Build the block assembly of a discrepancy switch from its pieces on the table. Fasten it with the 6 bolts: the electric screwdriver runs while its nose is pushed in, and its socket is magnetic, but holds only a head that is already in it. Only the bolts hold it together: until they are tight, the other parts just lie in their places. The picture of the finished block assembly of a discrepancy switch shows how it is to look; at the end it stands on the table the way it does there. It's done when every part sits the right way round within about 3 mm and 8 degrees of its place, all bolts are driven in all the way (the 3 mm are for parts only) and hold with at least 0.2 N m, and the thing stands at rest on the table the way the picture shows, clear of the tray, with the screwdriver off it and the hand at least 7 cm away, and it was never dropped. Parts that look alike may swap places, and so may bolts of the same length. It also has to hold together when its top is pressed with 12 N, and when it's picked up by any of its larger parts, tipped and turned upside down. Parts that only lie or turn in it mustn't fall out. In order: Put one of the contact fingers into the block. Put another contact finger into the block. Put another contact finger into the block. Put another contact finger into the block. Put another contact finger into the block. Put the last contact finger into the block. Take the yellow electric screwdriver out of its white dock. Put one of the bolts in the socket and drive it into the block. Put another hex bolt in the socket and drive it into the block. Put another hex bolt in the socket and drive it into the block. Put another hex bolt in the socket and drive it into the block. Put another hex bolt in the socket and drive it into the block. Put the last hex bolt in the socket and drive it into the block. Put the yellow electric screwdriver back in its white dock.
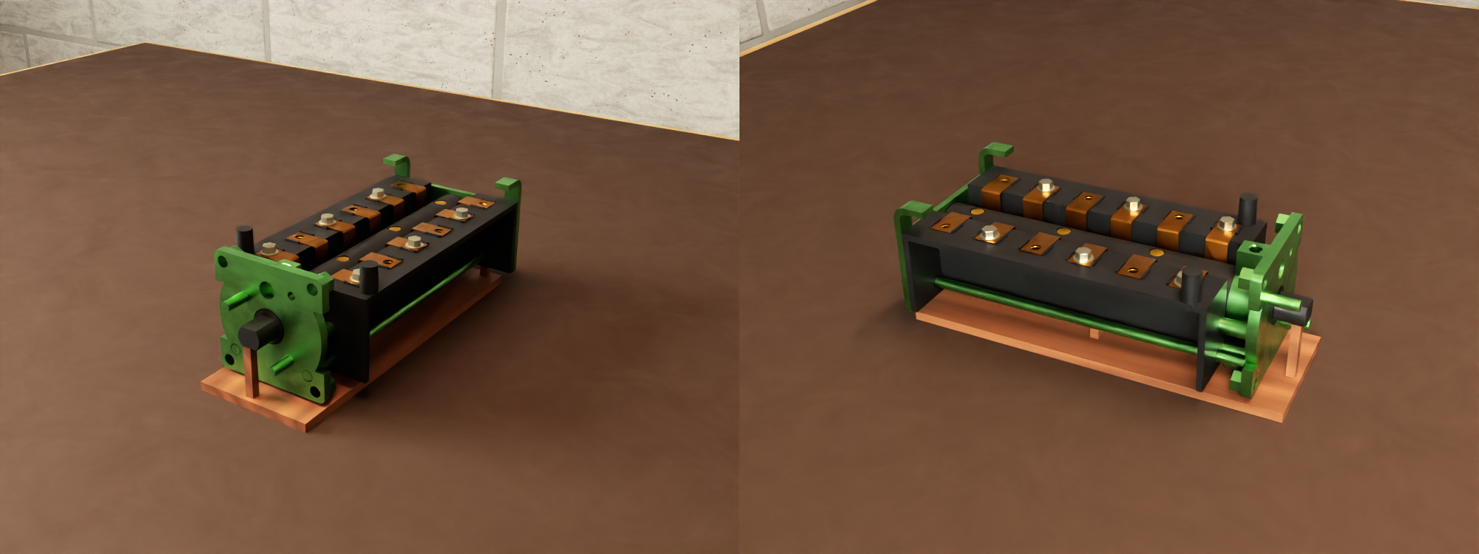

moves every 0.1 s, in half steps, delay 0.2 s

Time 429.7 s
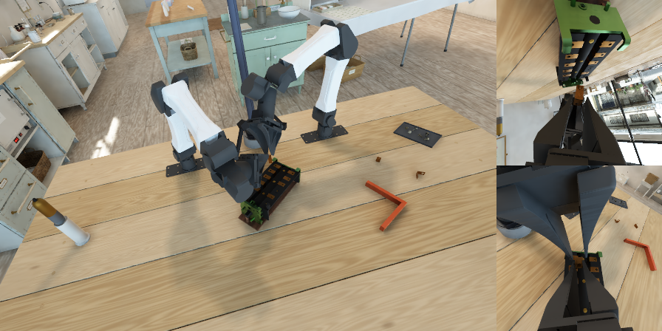C544 R500629393564554555577459452013 L499629397476558422580465450023

hold
L499506498
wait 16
L500502500
L498500501500500500497
L500500500500500500500
hold
L502500499500500500497
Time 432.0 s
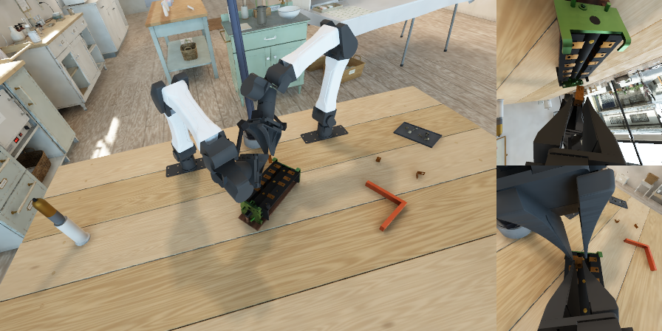C544 R500629393564554555577459452013 L499630398476558422579465450020

hold
L500500500500500500497
hold
L498500501500502500497
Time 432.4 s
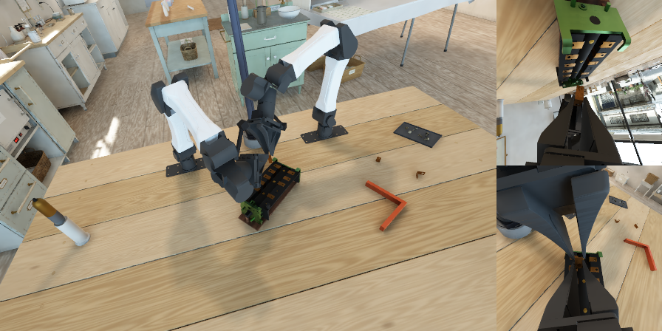C544 R500629393564554555577459452013 L499630397476558422580465450014

hold
L500500500500500500497
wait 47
R502498504502500499509
R500498500500500500500
R498500496
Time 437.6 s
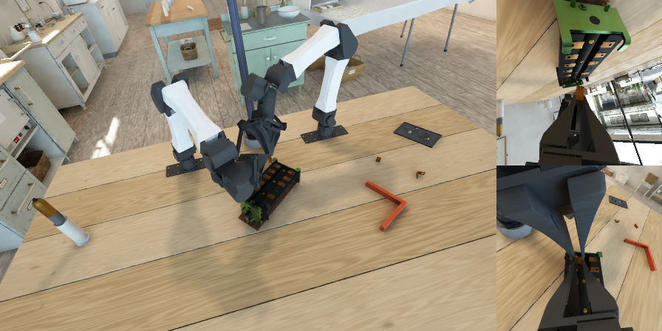C544 R500629393564554555577459452015 L499630397476558422579465450013

hold
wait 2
R500498496
R494496492
R490494487498502501500
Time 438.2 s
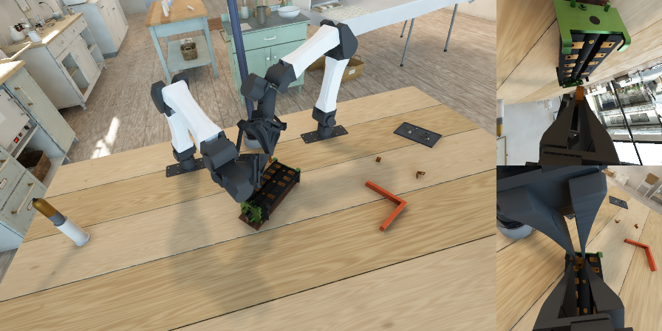C544 R500629393564554555577459451022 L499630397476558422579465450013

R477490477496502500500
R463488466492504501500
R441492456482506504500 L498500496503494503500
R422500447472508506500 L497504493509488507500
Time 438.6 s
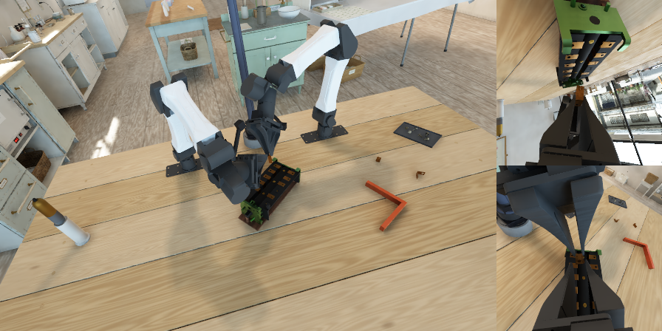C544 R497628390564555553577458452022 L499630397476558422579465450013

R406508440464508507500 L492506486516476513500
R398512435458510508500 L489508481523466518500
R392516438457510512500 L488508477527456521500
R390520443459510516500 L491510475527450523500
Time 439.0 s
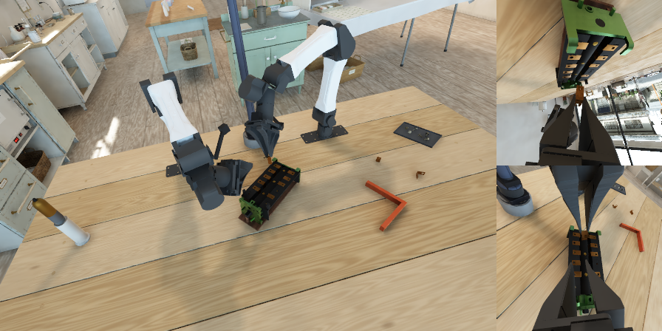C544 R482629380564566538576452456022 L498631396481563424586474457013

R398518455464510518500 L493512475527444523500
R411516467472508516500 L495512474526442524500
R435510480480506513500 L496512471525442522500
R458506490 L498512470524440520500
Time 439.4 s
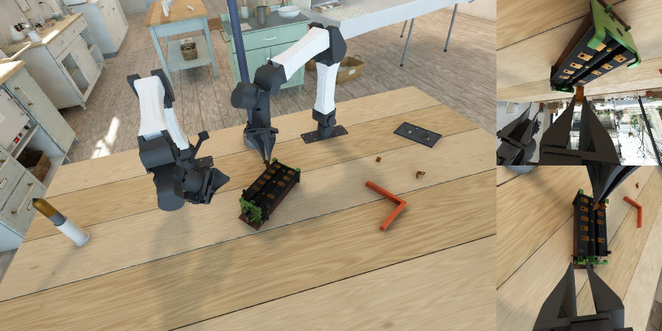C544 R465632371559578519578450462022 L497633392494573432598492483013

L500512470521440519500
R491500500 L502514471520440515500
L505514472517438514500
L505514472517436514500
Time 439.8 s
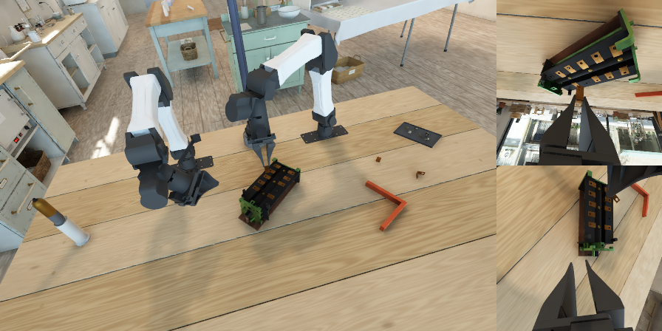C544 R460633370557581514579451463022 L496635387507581442598503517013

L510516472515436513500
L513516470514436511500
L518518470512438508500
L517520473509442507500
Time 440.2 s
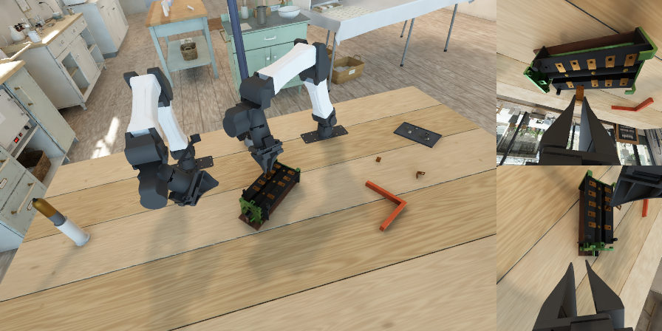C544 R460633370557581514579451463022 L497637382520587455585508552013

L517526479508454503500
L513528485506468499500
L509524492506482498500
L505516496504490498500
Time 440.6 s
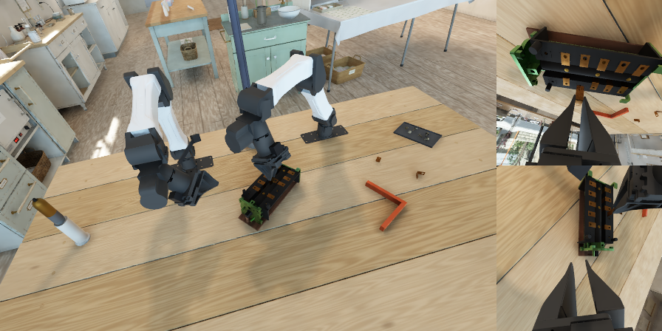C544 R460633370557581514579451463022 L500641378529590466567507574013

L501510497
L499504498
hold
hold
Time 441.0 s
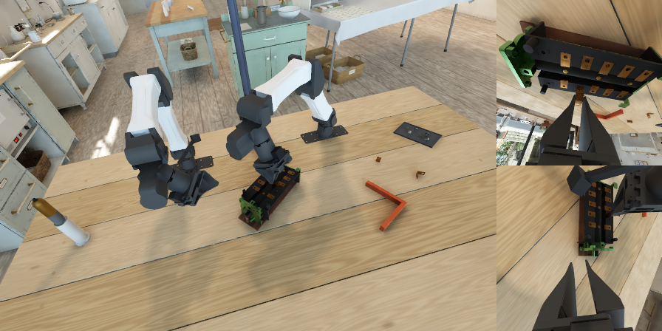C544 R460633370557581514579451463022 L501643378531590469564505577013

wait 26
L499504498501500502500
L499508498
L500516500501502502500
L502520499501502502500
L504522498
L501520497499500503500
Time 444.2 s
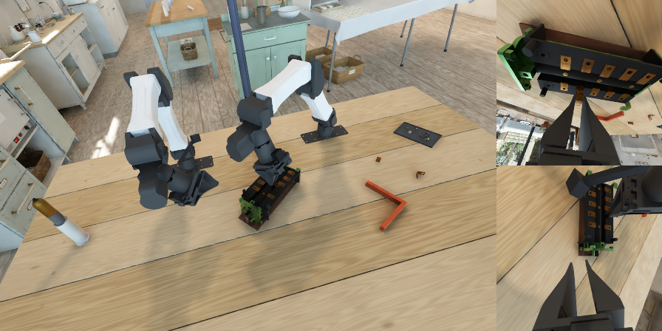C544 R460633370557581514579451463022 L500646378530590469564505576013

L500518500
L502518499
L504514498
hold
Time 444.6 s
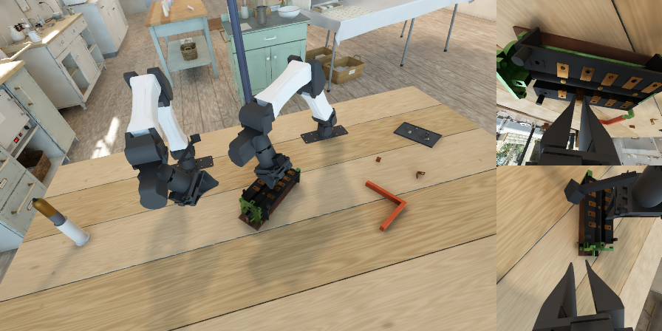C544 R460633370557581514579451463022 L501650377529590469564506576013

hold
L502498499
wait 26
L500498500
L498500501500500500514
L500500500500500500509
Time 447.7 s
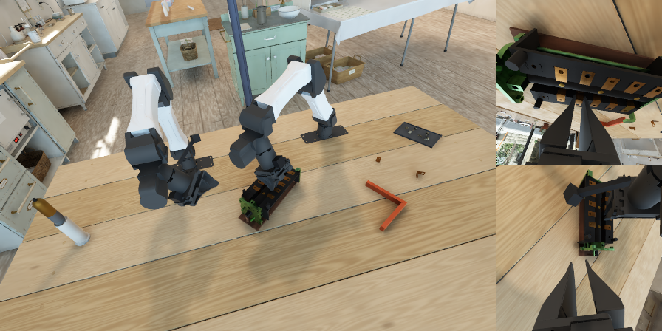C544 R460633370557581514579451463022 L500651378529590469564506576013

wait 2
L500500500
L500494500498500501500
L500488500
L498484501
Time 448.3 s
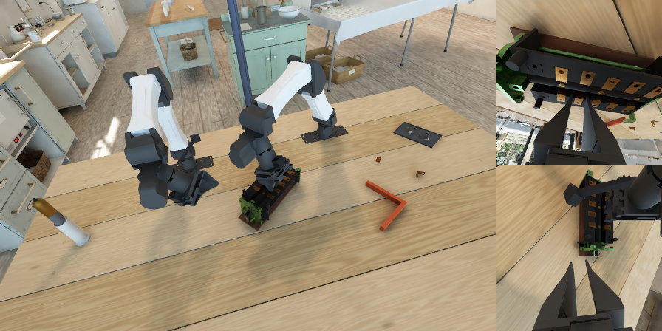C544 R460633370557581514579451463022 L500651378529590468565506576022

L493480503499500503500
L488470507
L483462512
L485464511500500500500
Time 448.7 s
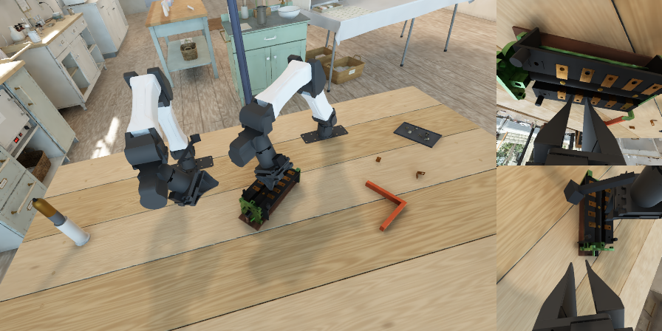C544 R460633370557581514579451463022 L500648378529590468564506576022

L488470507
hold
hold
L498502501
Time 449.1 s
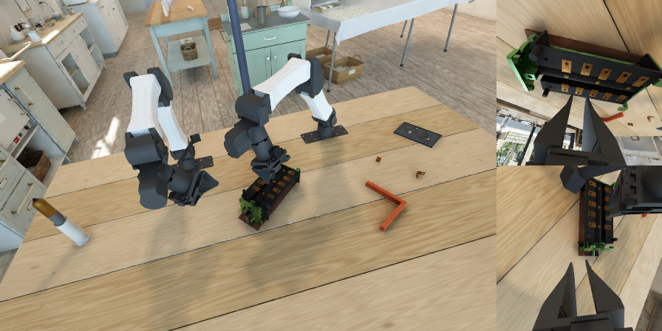C544 R460633370557581514579451463022 L498643380528590468565507576022

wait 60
L502502499500500500497
L507500497
L521498493503500501497
L543494483504498500497
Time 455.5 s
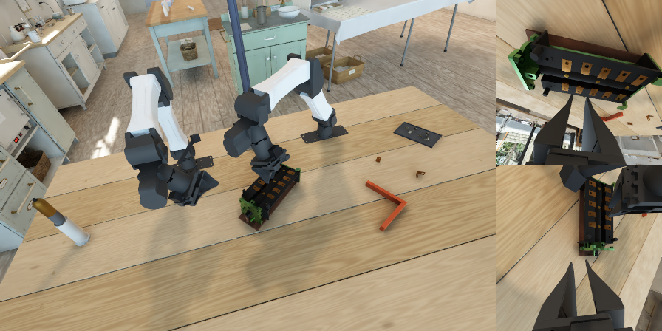C544 R460633370557581514579451463022 L498643379528590468564507576019

L569488474505496502497
L594484470505496502497
L611486475506496504500
L618490481506498504500
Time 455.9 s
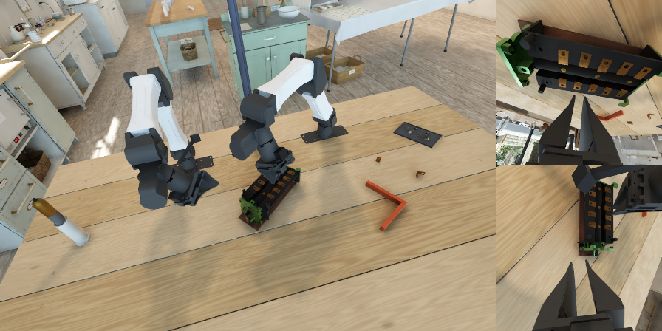C544 R460633370557581514579451463022 L506642376529591471563505577013

L620494489508498503500
L620494496508498503500
L620494505507498506500
L620496511
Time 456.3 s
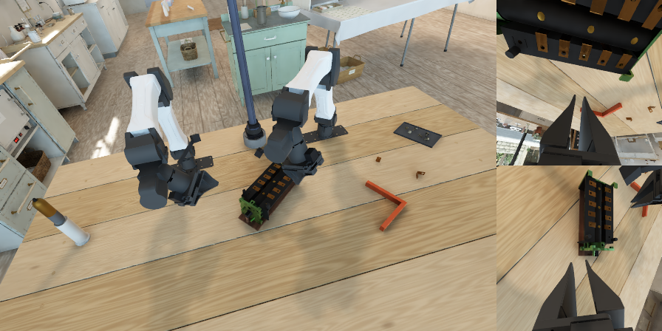C544 R460633370557581514579451463022 L526641373528593475562502578013

L621498517504498505500
L621502523504498505500
L621504532
L617504543502498504500
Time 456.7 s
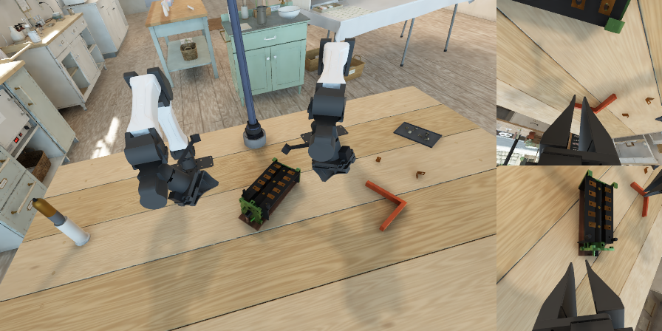C544 R460633370557581514579451463022 L547640374526594478561502579013

L614506551
L609508555500500504500
L603510560
L599512566499500503500
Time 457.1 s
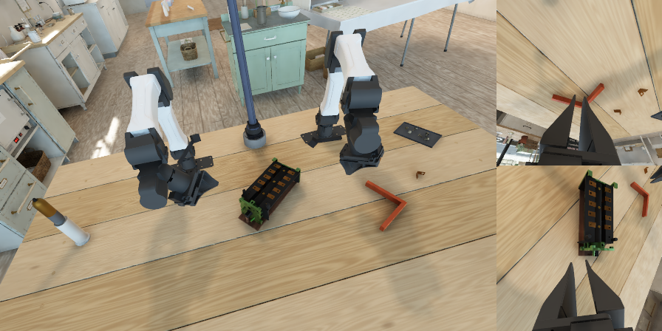C544 R460633370557581514579451463022 L567641381525595480560502580013

L594514575
L588518582497498499500
L582520589
L578524595497500497500
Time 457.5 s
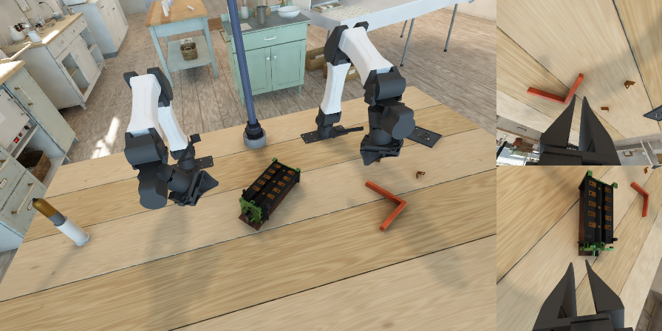C544 R460633370557581514579451463022 L585643392524595480560502580013

L571530593497500497500
L561536589496500495500
L547540573
L533540551498500496500
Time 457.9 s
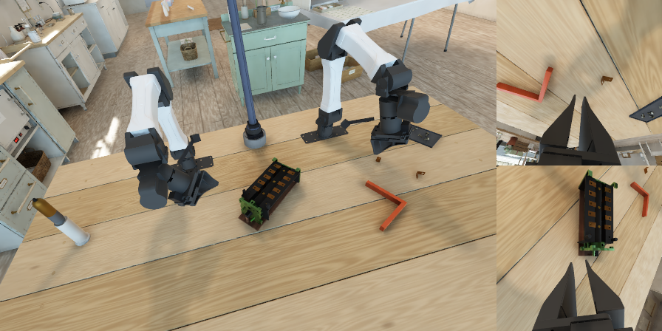C544 R460633370557581514579451463022 L598647408525594478560503580013

L519534529
L510524513
L504514505
hold
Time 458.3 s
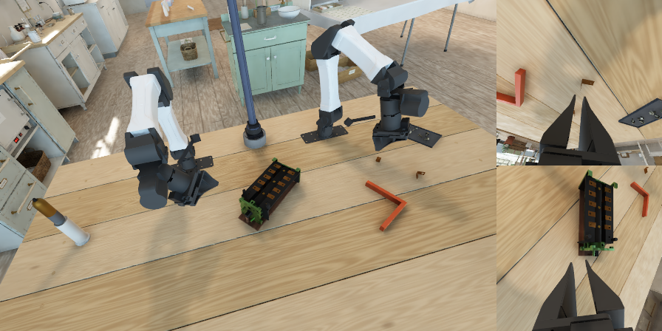C544 R460633370557581514579451463022 L604654416527594477560502580013

hold
L501502502
hold
hold
hold
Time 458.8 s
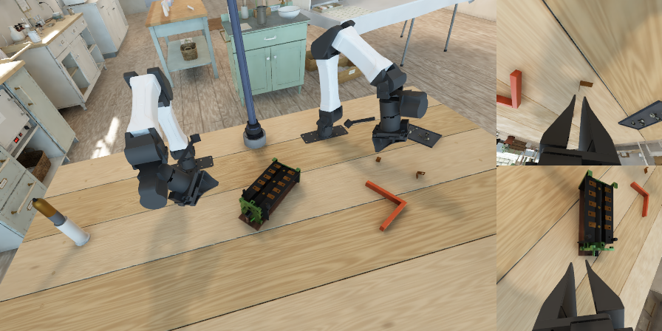C544 R460633370557581514579451463022 L604655416527593477560502580013

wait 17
L500504500
L502506499
L504514498
L505524496502500499500
L507532495
L507536497
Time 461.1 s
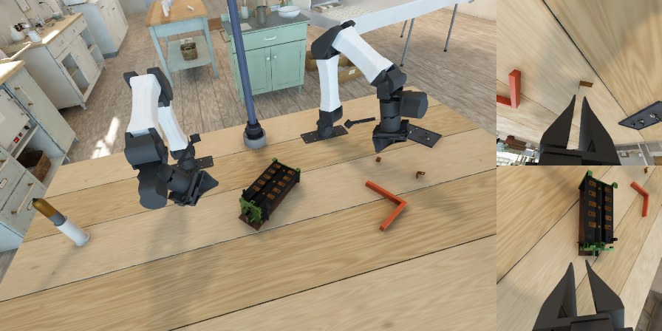C544 R460633370557581514579451463022 L605656416527593477560502580013

L507536495
L507532497
L506526498
L504516500
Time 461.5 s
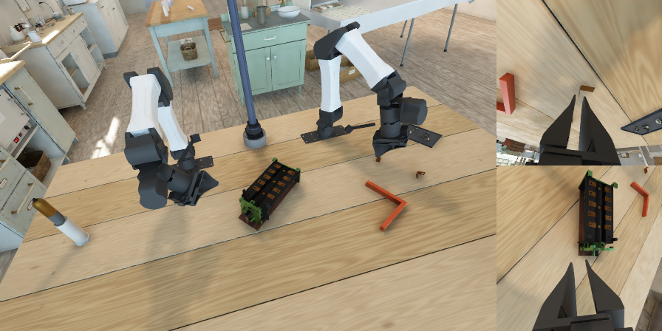C544 R460633370557581514579451463022 L606661415528593478560502580013

L503510501
hold
hold
hold
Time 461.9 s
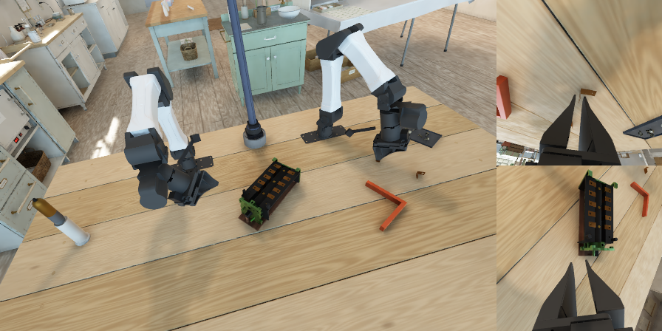C544 R460633370557581514579451463022 L607664414528593477560502580013

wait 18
L499504503
L498502501
L498500501500500500497
hold
L500500500500500500497
hold
L501500502500500500497
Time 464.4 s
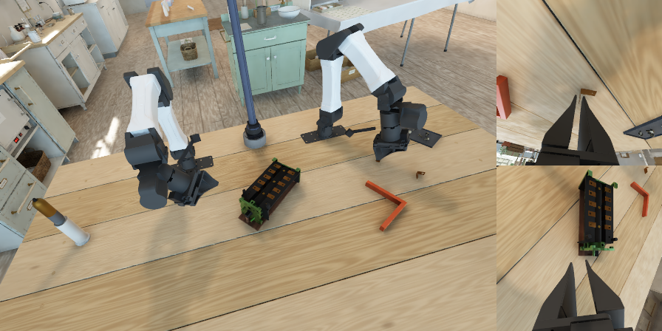C544 R460633370557581514579451463022 L606663414528593477560502580005

hold
hold
hold
hold
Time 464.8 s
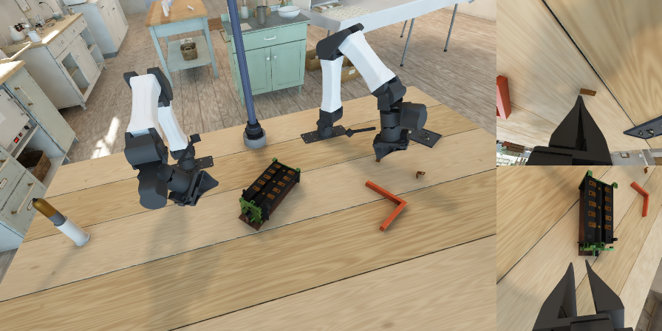C544 R460633370557581514579451463022 L607663414528593477560502580000

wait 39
R498500501498500501504
R500500500496496500500 L499496498
R504498498495494498497 L498490496
R513494501489484494500 L498476494497500499500
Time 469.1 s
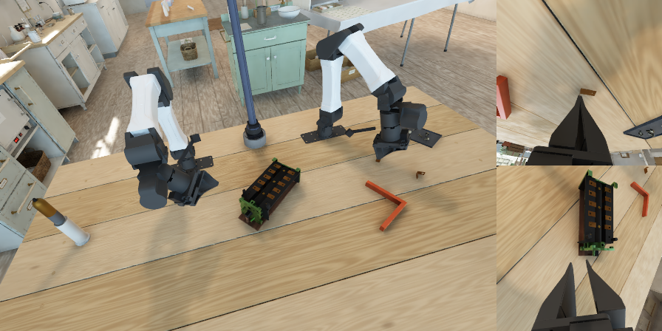C544 R461633370557581514579451464026 L607663414528593477560501580000

R525490502481472491500 L496464486494500501500
R533488501472460486500 L489456465486502504500
R538490501467452484500 L480456443479504507500
R539490500464448483500 L464460417468506512500
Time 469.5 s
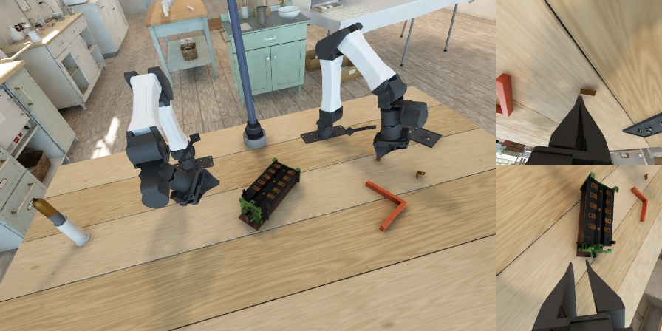C544 R463632370558580514581446476023 L606660413527593476560503580000

R542490501462446482500 L448466401459508516500
R543490503462446482500 L436470393455510522500
R545490504461446480500 L425470393457512525500
R547488503461448480500 L415470400458514529500
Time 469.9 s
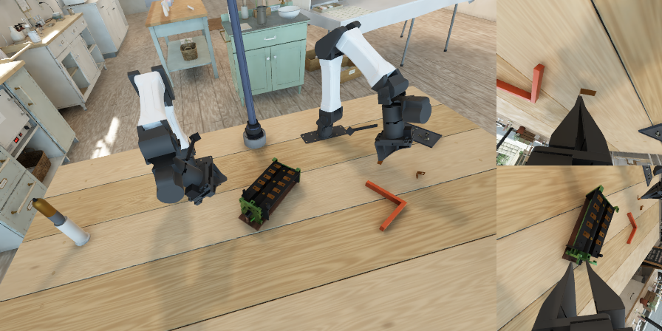C544 R469630371561578516577437513023 L599654400519589459562522576000

R547488503463448479500 L405470408462518532500
R549486503463448479500 L396468417466520537500
R551486502463448479500 L387466425471522539500
R552486504460448478500 L381464436475524542500
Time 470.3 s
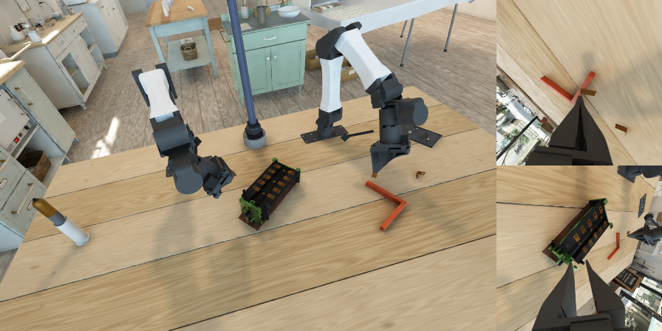C544 R477628371565574518560436549023 L584649383500578437561550561000

R551484506460448478500 L377462449477526543500
R552484510461448476500 L373460459478530545500
R555484511461448476500 L370458472482532545500
R558484512464450477500 L369458485487536545500
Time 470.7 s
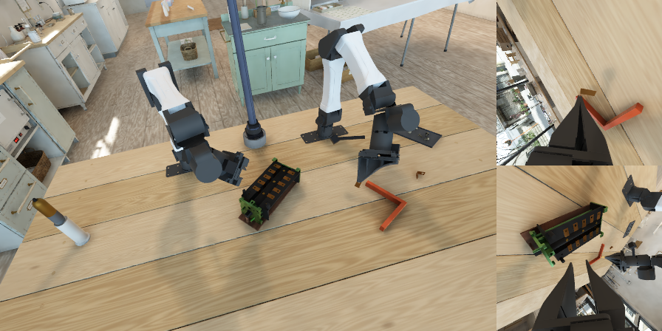C544 R485626372567571521533446577023 L564642372473564428554572544000

R558486514464452478500 L368460498492538547500
R553496516472462482500 L366464513497542547500
R545506518480472485500 L368468527500546546500
R534510513490484491500 L372472541504550544500
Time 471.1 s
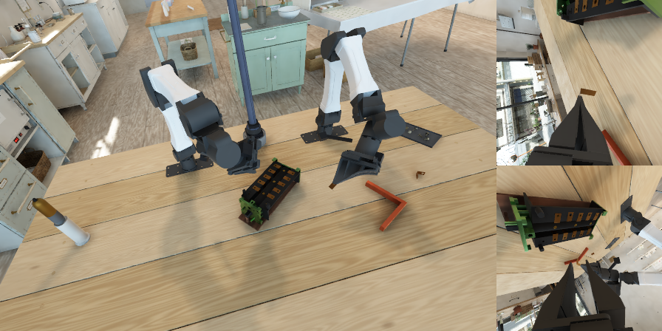C544 R494623375569567527501462592023 L542635369443546432539588527000

R522510510 L379476553508550542500
R511506506 L397482558512548536500
L416488558514542531500
L443494544511532521500
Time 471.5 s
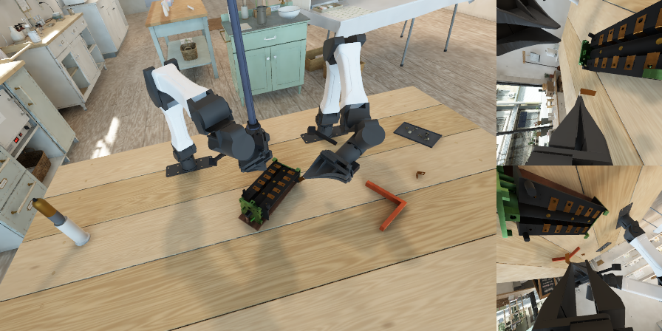C544 R499624377570565528491468594023 L521630376417529453522595521000

L465498530507520512500
L481502517
hold
hold
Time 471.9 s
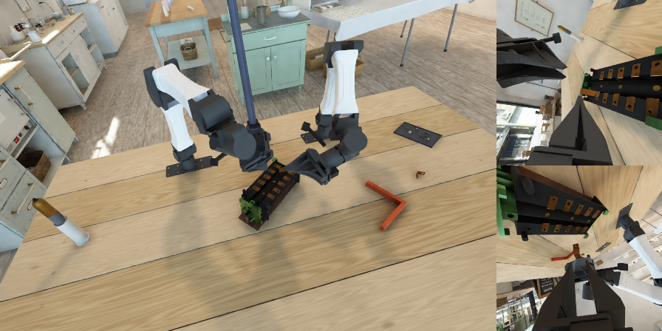C544 R499624377570565528491469594023 L512628382407521469514596522000

L498504505503502501500
hold
hold
hold
L499502503
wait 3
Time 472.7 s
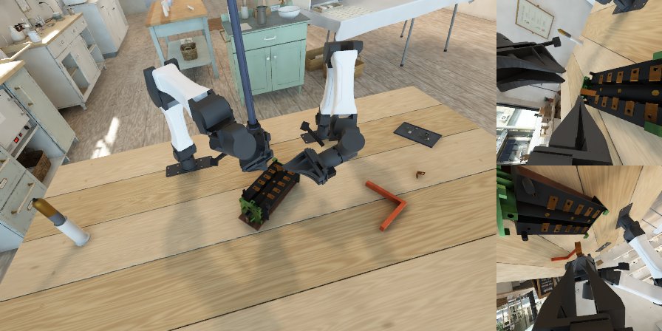C544 R500624377570565529491468594023 L511628383407521470514596522000

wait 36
R503506501
R505508502
R511514506
R518522507500498500500
R526530509498498501500
R530532509
R533532510
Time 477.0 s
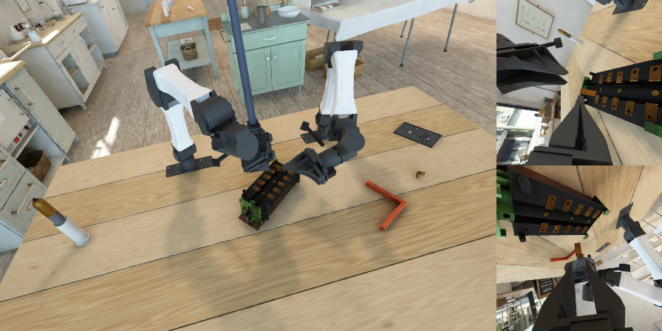C544 R502627377570565529490469594023 L511628383407521470514596522000

R528530510
R521524508
R513518505
hold
